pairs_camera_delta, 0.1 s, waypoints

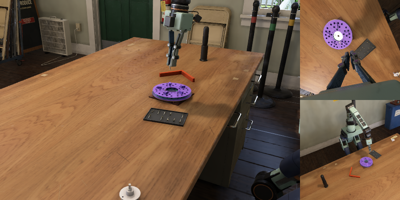R 84 -150 1100, -12 93 34, 61 34 -72, 6. Base. Camera 509, 1 -91 -42

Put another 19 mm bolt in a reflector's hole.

position x=-6 y=+20 z=+61 rotation rx=-8.4 ry=+3.3 rz=+12.6 grip=-1 | base forward=+0 left=+0 turn_left=+0.0
